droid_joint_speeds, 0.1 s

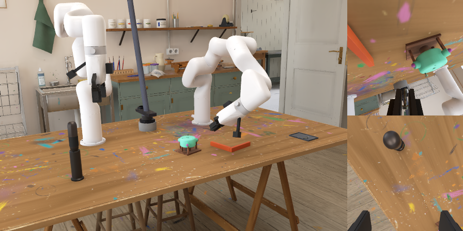R joints 14 -9 -22 113 -3 76 111, 489 -400 308, 0 0 -100, -89 46 0, 86. L joints 3 43 12 81 24 96 12, 500 108 119, -69 -37 -62, 20 -92 33, 8. Camera 1656 -731 516, -85 46 -24, 48 88 -3

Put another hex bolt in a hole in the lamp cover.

[0.00, 0.00, 0.00, 0.00, 0.00, 0.00, 0.00, 0.04, 0.35, 0.33, -0.02, -0.46, 0.22, 0.22, 1.23, 0.93]
